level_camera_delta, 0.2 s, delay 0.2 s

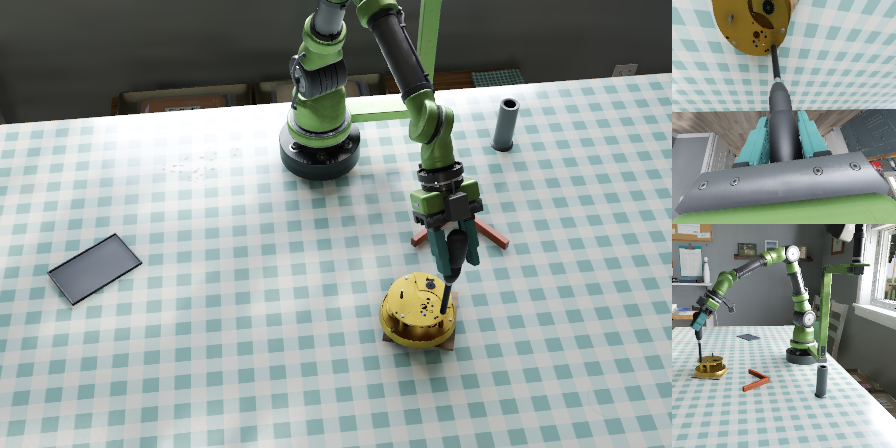R 183 993 769, 22 82 -53, 92 1 39, 39. Camera 1974, 0 76 65, 100 0 0

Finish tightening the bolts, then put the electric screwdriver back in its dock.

R500507500500500499490
